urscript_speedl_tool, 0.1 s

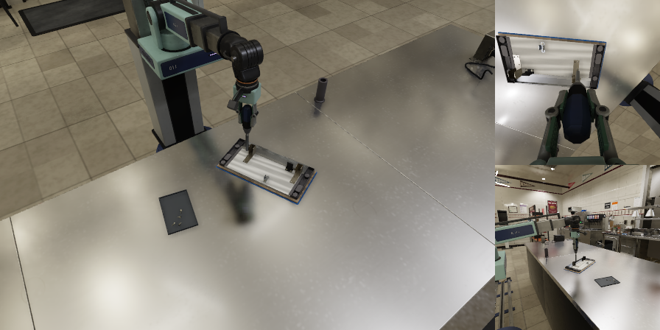R -6 694 820, 0 100 -2, -91 0 40, 30. Base. Camera 1647, -1 74 67, 100 1 0

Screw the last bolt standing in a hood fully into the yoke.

speedl(in_tool([-0.007, -0.002, 0.043, 0.00, 0.00, 0.00]), a=5)
rq_move(253)
set_base([0.000, 0.000, 0.00])
